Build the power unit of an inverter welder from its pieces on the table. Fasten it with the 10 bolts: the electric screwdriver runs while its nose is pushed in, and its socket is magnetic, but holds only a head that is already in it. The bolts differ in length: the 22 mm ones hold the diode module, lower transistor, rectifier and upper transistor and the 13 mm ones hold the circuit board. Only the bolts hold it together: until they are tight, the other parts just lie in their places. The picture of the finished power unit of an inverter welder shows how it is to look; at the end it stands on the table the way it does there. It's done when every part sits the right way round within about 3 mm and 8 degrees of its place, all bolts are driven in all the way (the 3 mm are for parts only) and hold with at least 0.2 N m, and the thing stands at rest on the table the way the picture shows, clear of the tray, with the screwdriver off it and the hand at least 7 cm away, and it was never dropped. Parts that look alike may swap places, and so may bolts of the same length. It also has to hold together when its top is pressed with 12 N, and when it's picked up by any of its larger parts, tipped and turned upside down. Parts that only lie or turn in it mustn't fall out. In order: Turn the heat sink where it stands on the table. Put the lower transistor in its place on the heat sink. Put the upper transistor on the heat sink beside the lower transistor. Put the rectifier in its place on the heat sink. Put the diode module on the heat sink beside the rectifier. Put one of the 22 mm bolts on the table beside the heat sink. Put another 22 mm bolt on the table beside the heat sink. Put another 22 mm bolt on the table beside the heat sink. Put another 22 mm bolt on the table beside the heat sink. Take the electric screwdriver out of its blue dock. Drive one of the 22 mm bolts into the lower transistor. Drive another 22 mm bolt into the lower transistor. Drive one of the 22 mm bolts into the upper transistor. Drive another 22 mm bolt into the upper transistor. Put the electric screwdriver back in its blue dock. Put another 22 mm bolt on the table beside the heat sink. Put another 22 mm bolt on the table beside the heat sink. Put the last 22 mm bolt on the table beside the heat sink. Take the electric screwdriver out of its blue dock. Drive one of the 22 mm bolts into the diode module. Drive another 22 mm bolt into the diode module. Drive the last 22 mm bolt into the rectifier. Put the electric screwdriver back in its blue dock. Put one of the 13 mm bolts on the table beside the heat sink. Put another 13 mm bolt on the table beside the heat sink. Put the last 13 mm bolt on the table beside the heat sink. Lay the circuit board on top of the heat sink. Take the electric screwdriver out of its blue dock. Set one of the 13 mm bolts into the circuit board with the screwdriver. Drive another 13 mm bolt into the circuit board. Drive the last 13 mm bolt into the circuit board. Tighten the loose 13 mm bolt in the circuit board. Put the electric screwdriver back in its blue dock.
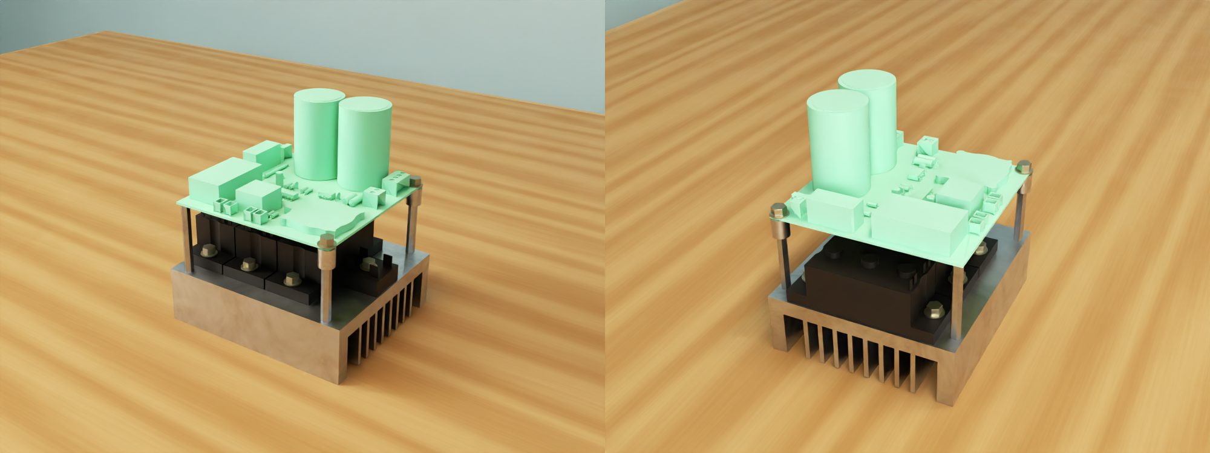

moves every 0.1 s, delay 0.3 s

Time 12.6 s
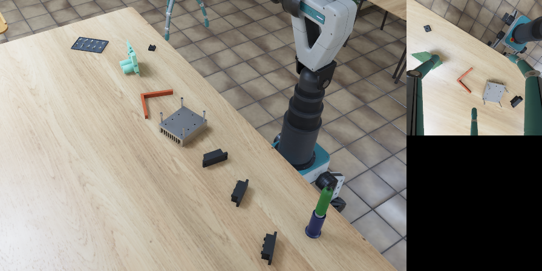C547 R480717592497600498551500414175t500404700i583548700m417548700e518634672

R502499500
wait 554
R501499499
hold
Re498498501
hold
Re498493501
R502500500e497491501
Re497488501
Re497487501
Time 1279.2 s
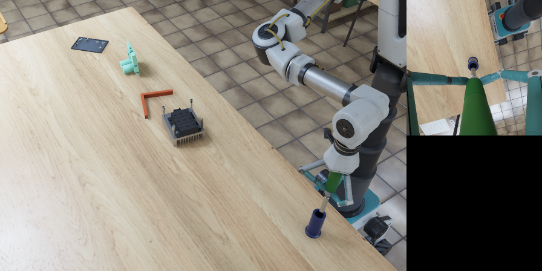C547 R587743418501600499596499472020t500483665i514509665m486508665e551674501

hold
Rm519492486
hold
hold
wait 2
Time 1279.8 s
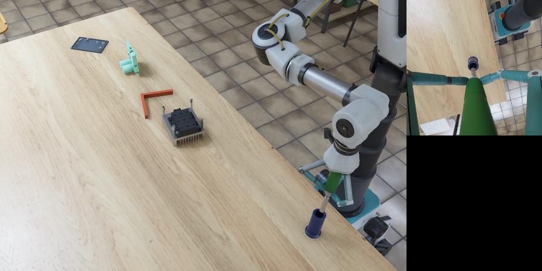C547 R587743418501600499596499472020t500483665i515508665m486508665e551674501

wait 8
Rt500514493
hold
hold
hold
Ri479488487
hold
hold
Ri480488487m518492486
hold
Rt500513493
hold
Ri479487487
Ri479487486
hold
Ri479488487
hold
hold
hold
hold
hold
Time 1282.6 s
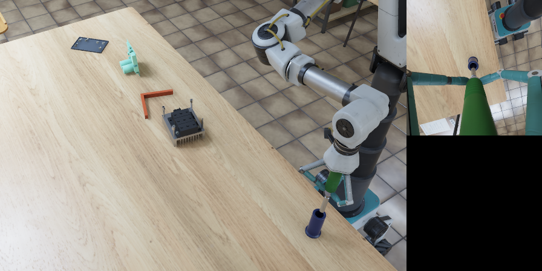C547 R587743418501600499596499472020t500483665i515509665m486508665e551674501

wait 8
R501500499501500500500
R501503500
R501510500
R501518502501500500500
R501525502
R501531501e505510502
R502535500m519492486
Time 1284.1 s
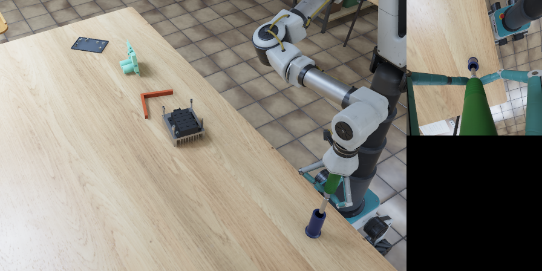C547 R586745418501600500596499472020t500483665i515509665m486508665e551674501

R502539500500500500500
R501539500
R501536501
R501528500
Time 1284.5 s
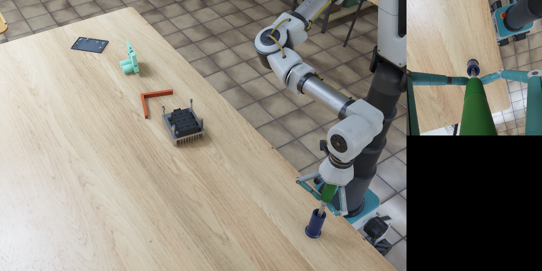C547 R586756418501600500596499472020t500483665i515509665m486508665e553678501

R502520500
R501513500
R501508500
R501504500i480488487
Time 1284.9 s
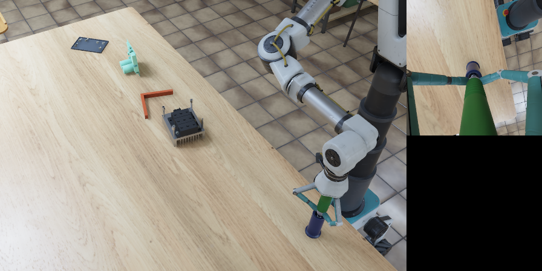C547 R586768418501600501596499472020t500483665i515509665m487508665e556683502

hold
R502500499
hold
hold
